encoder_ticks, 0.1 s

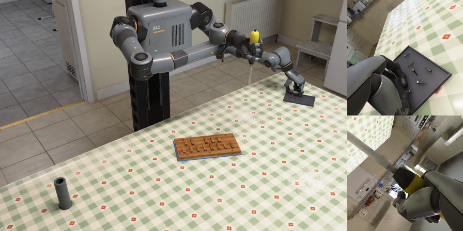R joints 74 29 -68 105 -5 -72 -6, 635 93 388, 93 -36 -6, 36 93 -4, 0, tips 38 57 105, 24 36 71, 6 36 70, -12 32 65. L joints -13 41 12 105 29 -62 24, 470 544 2, 0 0 -100, -91 -41 0, 0, tips 17 -35 108, 25 -58 109, 6 -44 75, -13 -40 66. Torso joints 596. Base. Camera 1553 -824 950, -72 43 -55, 52 86 -2
2895,2376,1277,3238,1996,1223,1982,0,38,57,105,24,36,71,6,36,70,-12,32,65,1895,2512,2190,3240,2376,1343,2318,0,17,-35,108,25,-58,109,6,-44,75,-13,-40,66,596,0,0,2048

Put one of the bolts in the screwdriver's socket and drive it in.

2896,2374,1279,3236,2001,1223,1981,0,37,62,103,25,44,57,6,45,56,-13,43,54,1894,2509,2187,3235,2374,1349,2316,0,17,-36,107,25,-58,109,6,-44,75,-13,-40,66,596,0,0,2048
